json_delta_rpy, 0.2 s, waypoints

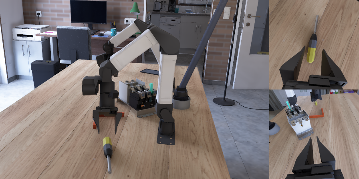R 370 -110 892, -21 88 -43, 96 27 9, 17. L 268 476 836, -12 55 -82, 96 27 4, 55. Camera 65 1336 1302, 12 -94 -33, -99 -14 3

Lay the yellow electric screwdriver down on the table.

{"right": {"rotation": {"roll": -0.1, "pitch": 0.1, "yaw": 0.0}}, "left": {"position": {"x": -2.0, "y": -0.7, "z": -0.2}, "rotation": {"roll": -0.1, "pitch": 0.7, "yaw": -0.1}}}
